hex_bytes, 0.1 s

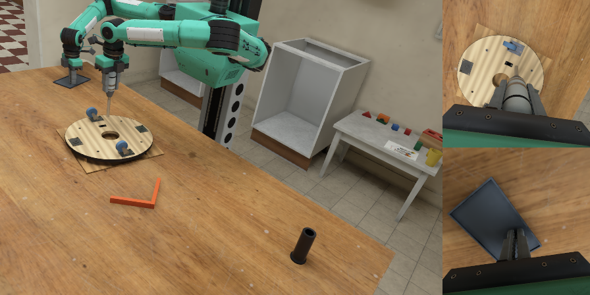R -566 737 1573, 1 100 0, 70 -1 -71, 5. L -298 559 1201, -5 100 5, 59 -1 81, 35. Base. Camera 752, 10 52 85, 98 -19 0

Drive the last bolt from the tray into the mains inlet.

800800800800800800FF77CB8CE79D7DC8F56E6FFD800800800
